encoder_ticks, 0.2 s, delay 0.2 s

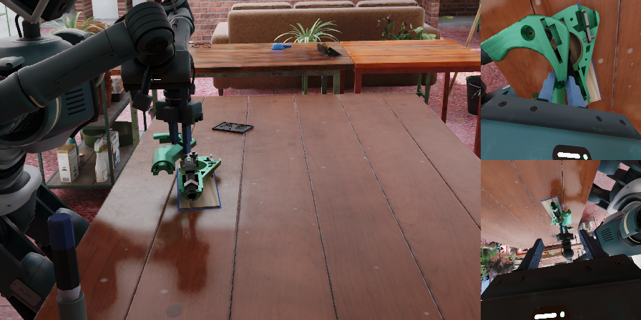R joints 134 76 -110 84 -35 106 -71, 379 -367 318, -6 70 -71, -100 -9 0, 70. L joints 113 20 -109 114 106 -72 -30, 357 31 95, 0 0 -100, 88 -48 0, 24. Torso joints 266. Base. Camera 552 -1442 591, -3 94 -34, 100 2 -2
3576,2918,800,2999,1644,3252,1238,70,3333,2272,807,3344,3254,1229,1702,24,266,0,0,2048

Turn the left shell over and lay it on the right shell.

3576,2918,800,2999,1644,3252,1239,70,3329,2274,809,3329,3256,1224,1686,0,266,0,0,2048
